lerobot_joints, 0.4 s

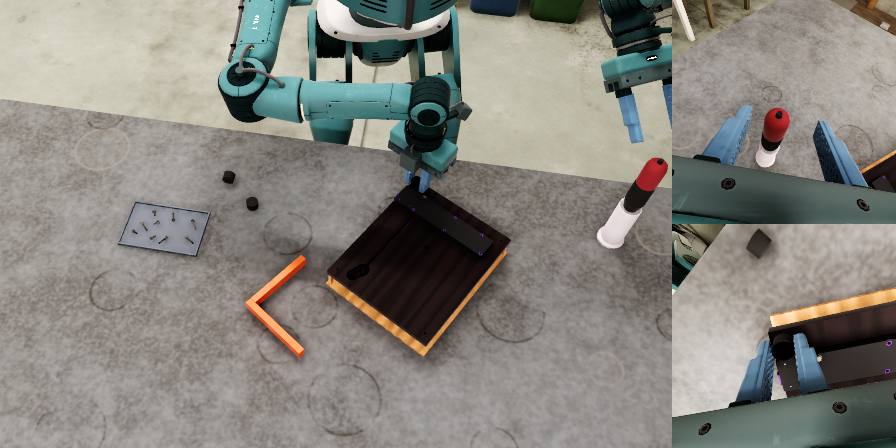R joints 83 17 -80 95 -96 97 -58, 437 -13 829, 0 1 -100, 70 71 0, 21. L joints 87 69 -63 123 -127 86 61, 514 327 1027, 80 18 -58, 21 -98 -1, 62. Torso joints 257. Base. Camera 1157 -229 1830, -54 5 -84, 9 100 0
{"right_j1.pos": 82.8, "right_j2.pos": 16.8, "right_j3.pos": -80.4, "right_j4.pos": 94.5, "right_j5.pos": -96.3, "right_j6.pos": 97.5, "right_j7.pos": -58.4, "right_grip.pos": 19, "left_j1.pos": 87.4, "left_j2.pos": 68.7, "left_j3.pos": -62.8, "left_j4.pos": 123.3, "left_j5.pos": -127.3, "left_j6.pos": 85.8, "left_j7.pos": 60.5, "left_grip.pos": 56, "t1.pos": 256.8, "forward.pos": 0.0, "left.pos": 0.0, "turn_left.pos": 0.0}

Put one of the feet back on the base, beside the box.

{"right_j1.pos": 82.6, "right_j2.pos": 16.8, "right_j3.pos": -80.6, "right_j4.pos": 94.8, "right_j5.pos": -96.6, "right_j6.pos": 97.3, "right_j7.pos": -58.2, "right_grip.pos": 9, "left_j1.pos": 87.3, "left_j2.pos": 68.7, "left_j3.pos": -62.9, "left_j4.pos": 123.3, "left_j5.pos": -127.4, "left_j6.pos": 85.9, "left_j7.pos": 60.6, "left_grip.pos": 56, "t1.pos": 256.8, "forward.pos": 0.0, "left.pos": 0.1, "turn_left.pos": 0.0}
